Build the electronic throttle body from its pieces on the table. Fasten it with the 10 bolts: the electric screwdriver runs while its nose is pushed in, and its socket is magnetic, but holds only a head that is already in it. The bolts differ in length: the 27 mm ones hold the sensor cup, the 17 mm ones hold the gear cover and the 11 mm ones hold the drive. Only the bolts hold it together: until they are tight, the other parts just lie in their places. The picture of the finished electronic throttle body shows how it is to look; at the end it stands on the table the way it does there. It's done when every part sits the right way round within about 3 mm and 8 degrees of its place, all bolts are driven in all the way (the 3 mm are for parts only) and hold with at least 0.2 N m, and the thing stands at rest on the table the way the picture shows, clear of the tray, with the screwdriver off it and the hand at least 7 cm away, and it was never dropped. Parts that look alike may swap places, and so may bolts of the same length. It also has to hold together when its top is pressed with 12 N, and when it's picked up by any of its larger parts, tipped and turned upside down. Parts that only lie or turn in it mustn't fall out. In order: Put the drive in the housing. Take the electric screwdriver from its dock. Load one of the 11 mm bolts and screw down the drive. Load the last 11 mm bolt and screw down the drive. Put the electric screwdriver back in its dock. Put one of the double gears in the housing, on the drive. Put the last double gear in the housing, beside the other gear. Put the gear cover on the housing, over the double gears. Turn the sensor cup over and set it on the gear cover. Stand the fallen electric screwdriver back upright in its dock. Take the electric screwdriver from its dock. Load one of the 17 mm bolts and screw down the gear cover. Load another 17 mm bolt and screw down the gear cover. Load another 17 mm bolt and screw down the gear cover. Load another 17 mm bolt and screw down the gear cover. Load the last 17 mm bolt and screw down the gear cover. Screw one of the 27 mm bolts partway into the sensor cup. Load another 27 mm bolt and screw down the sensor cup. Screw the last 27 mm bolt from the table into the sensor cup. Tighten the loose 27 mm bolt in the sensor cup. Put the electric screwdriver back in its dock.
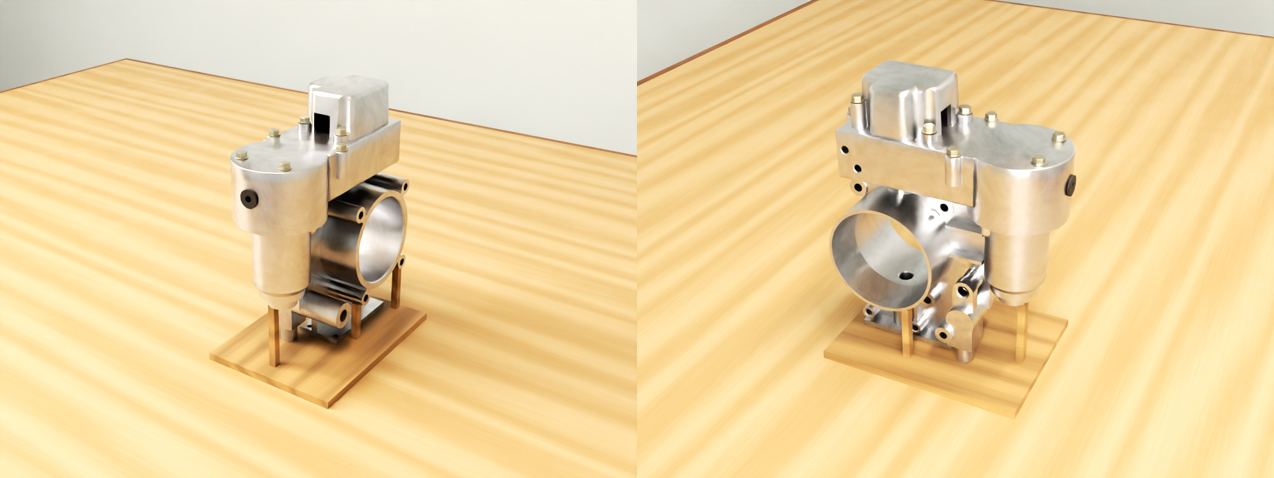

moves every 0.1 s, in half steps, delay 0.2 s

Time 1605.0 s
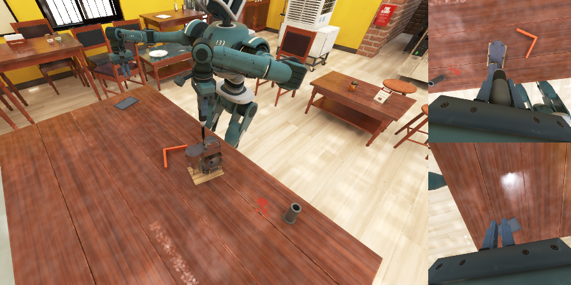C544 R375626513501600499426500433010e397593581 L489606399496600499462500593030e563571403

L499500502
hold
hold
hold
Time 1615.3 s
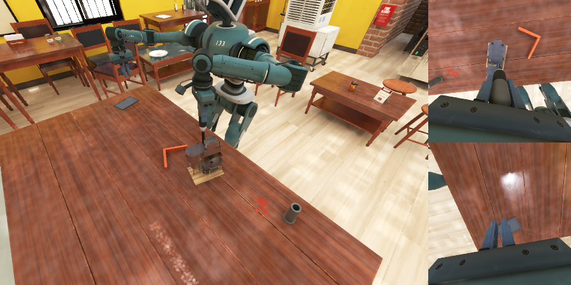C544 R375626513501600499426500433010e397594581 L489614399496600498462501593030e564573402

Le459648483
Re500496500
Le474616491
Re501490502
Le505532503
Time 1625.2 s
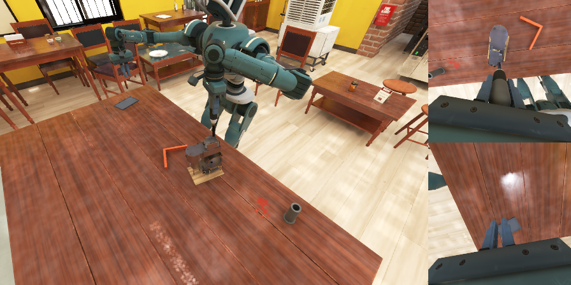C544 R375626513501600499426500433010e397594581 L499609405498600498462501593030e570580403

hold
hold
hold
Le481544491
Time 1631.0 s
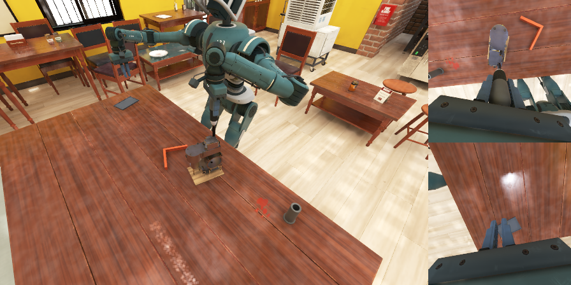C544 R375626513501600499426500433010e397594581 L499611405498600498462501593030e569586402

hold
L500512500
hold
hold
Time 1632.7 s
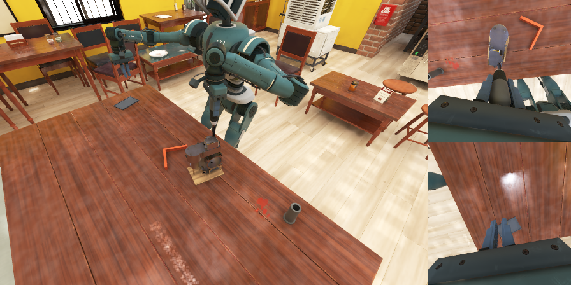C544 R375626513501600499426500433010e397594581 L500611405498600498462501593030e570586402

Le496520499
hold
hold
hold
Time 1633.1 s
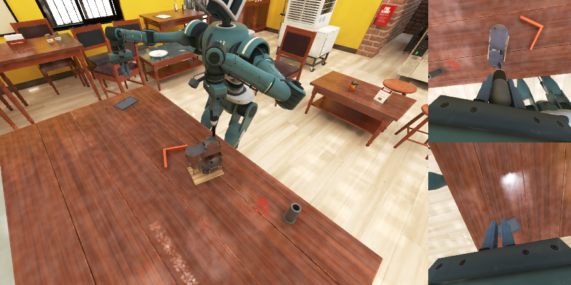C544 R375625513501600499426500433010e397594581 L499611405498600498462501593030e568590402

hold
hold
hold
hold
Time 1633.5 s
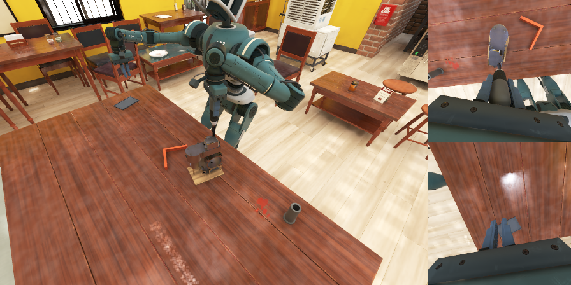C544 R375626513501600499426500433010e397594581 L500611405498600498462501593030e567591402

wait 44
L498508501
L498504501
L498498501e502488501
Re500500500 L500488500
L501474498e506468500
Re499508496 L505454494e507456502
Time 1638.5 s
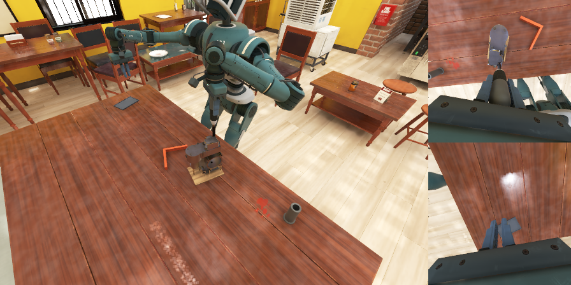C544 R375625513501600499426500433010e397593581 L499610405498600498462501593030e567590402

L517444487e517446507
L530448476e529454512
L543448462e541454517
L555458454500498500500e549460523
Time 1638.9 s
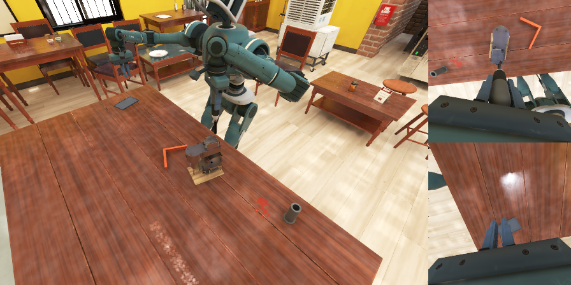C544 R375626513501600499426500433010e397595581 L502601402498600499462500593030e569582402

L566470443e554470526
L572476433498498501500e552478526
L577482429498498501500e548484527
L579488430500496500500e541490525
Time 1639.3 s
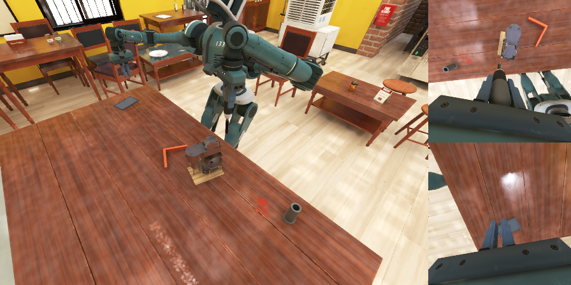C544 R375625513501600499426500433010e397595581 L514593392498600499462500592030e579574407

L577492431e533492521
L577496431e526494517
L581498430498498499500e521496515
L583496427
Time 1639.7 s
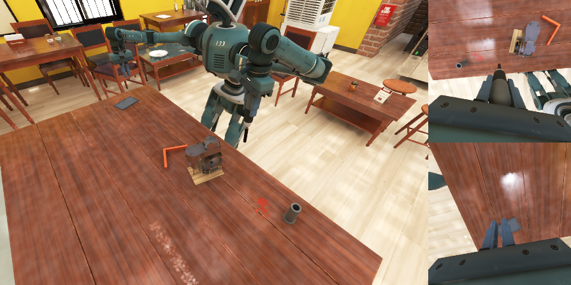C544 R375625513501600499426500433010e397594581 L531591377497600500460499592030e588571412

L579500428498498499500
L573510430
L568522436498498499500
L564536441498496499500
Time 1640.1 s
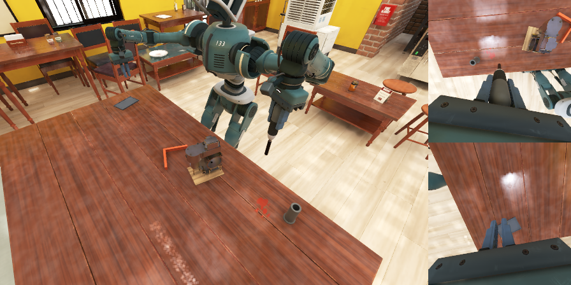C544 R375626513501600499426500433010e397594581 L548592361497600499459499591030e591572414

L557552447e498526494
L551564454500498500500
L546576457500498500500
L542580458
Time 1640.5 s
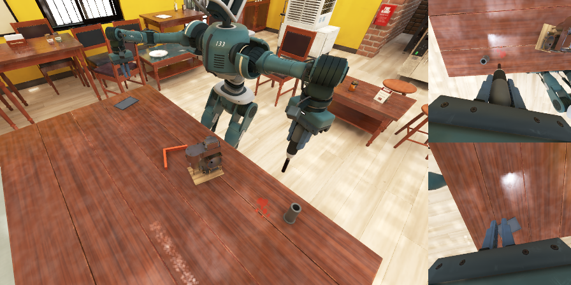C544 R375626513501600499426500433010e397595581 L561602349497600499457500590030e590575413

L542584458498498499500
L540580461
L536566466499498498500
L528552475
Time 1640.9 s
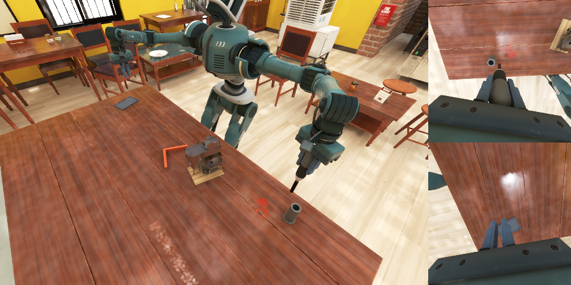C544 R375626513501600499426500433010e397595581 L571619341497600499456500590030e590579412

L518534482498498501500
L511520488
hold
L502500499
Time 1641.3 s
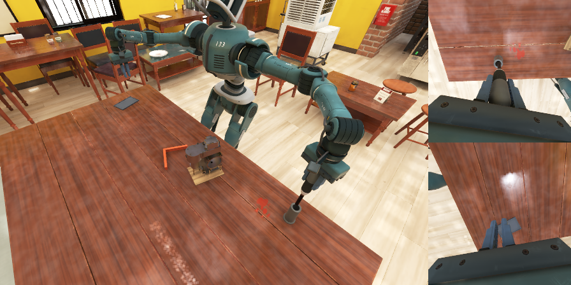C544 R375626513501600499426500433010e397595581 L576630336497600499454500589030e587580410

hold
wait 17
L498500501
L498506501
L500516500
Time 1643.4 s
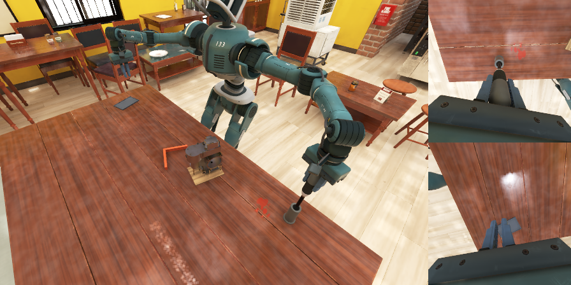C544 R375626513501600499426500433010e397595581 L577631335497600498454500589030e587580410

L502532499
L502548499
L502560501
L501564502
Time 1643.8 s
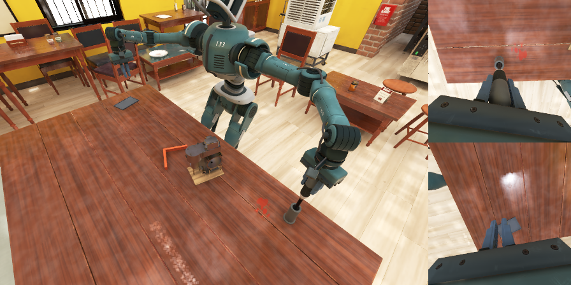C544 R375626513501600499426500433010e397595581 L577636335497600498454500589030e587581410

L501560502
L500552500499500498500
L498540501
L498528501
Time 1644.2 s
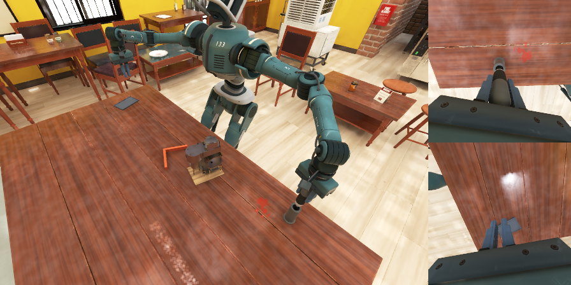C544 R375626513501600499426500433010e397595581 L577650335497600498454500589030e587584410

L500516500
L500506500
L500502500
hold
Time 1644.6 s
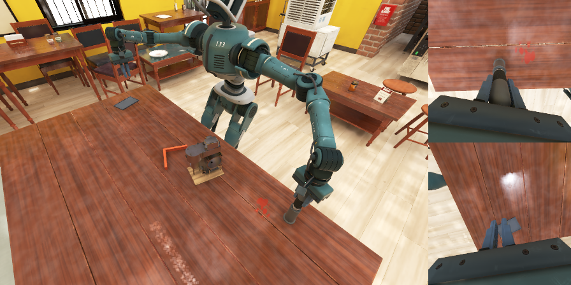C544 R375626513501600499426500433010e397595581 L577656335498600498454501589030e586586409

hold
hold
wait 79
L500498500500500500515
L500498500500500500507
